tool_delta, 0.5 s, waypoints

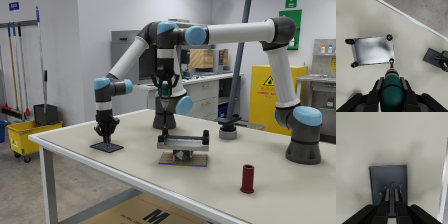R -301 450 1407, 5 100 -1, -64 3 -77, 8. L -12 202 1341, -1 100 0, -97 -1 24, 35. Camera 503, 0 22 98, 100 0 0

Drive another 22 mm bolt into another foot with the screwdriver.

R498501515497495503501 L500500499500500500490
